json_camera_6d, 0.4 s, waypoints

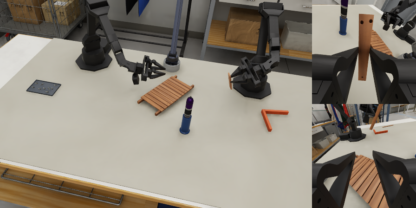R 35 -161 1252, 97 19 18, -3 76 -65, 34. L 353 -114 1175, -91 38 16, -28 -85 44, 20. Camera 887, 4 -73 -69
{"right": {"position": [0.035, -0.161, 1.252], "rotation": [0.259, -0.622, -0.739, -0.029, 0.759, -0.650], "gripper": 0.034}, "left": {"position": [0.353, -0.114, 1.175], "rotation": [-0.302, -0.356, -0.885, -0.282, -0.853, 0.439], "gripper": 0.020}}

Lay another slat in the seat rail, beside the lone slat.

{"right": {"position": [0.053, -0.170, 1.256], "rotation": [0.214, -0.682, -0.699, -0.176, 0.677, -0.714], "gripper": 0.033}, "left": {"position": [0.276, -0.139, 1.188], "rotation": [-0.204, -0.526, -0.826, -0.076, -0.832, 0.549], "gripper": 0.015}}
